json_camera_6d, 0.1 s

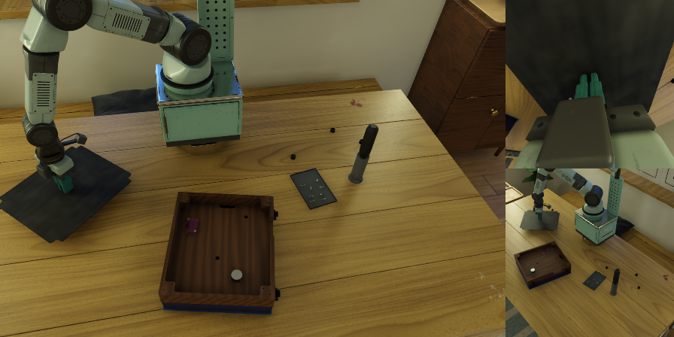R -545 52 1165, -5 69 73, -85 -42 34, 7. Camera 973, 5 -68 -73
{"arm": {"position": [-0.545, 0.052, 1.165], "rotation": [-0.532, 0.597, -0.601, -0.845, -0.417, 0.335], "gripper": 0.007}}

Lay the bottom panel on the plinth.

{"arm": {"position": [-0.535, 0.027, 1.122], "rotation": [-0.521, 0.609, -0.598, -0.852, -0.407, 0.329], "gripper": 0.000}}
